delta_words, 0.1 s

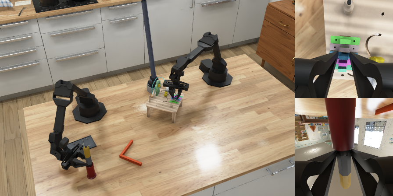R -311 1204 1002, 90 -9 -43, 43 1 90, 28. L 155 1195 1492, 1 100 1, -94 1 33, 23. Camera 1310, -1 63 78, 100 1 0

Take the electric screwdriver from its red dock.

R right 0 tipaway 0 close 5 L right 1 away 1 tipaway 0 open 9
